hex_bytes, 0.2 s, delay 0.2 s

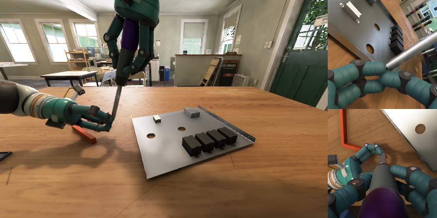R -90 18 283, -35 94 -2, 89 32 -33, 20, tips 0 -19 145, 12 18 146, -12 18 147. L -136 162 272, 94 34 9, 32 -74 -59, 0, tips 0 5 129, 12 -5 130, -12 -4 130. Base. Head 0 24. Camera 231, 0 41 91, 100 0 0

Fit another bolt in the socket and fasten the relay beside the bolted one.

800800800800800800F6C8008008008008008008008008007C67AE808800800800FFF8008008008008008008007F580E800800800800800
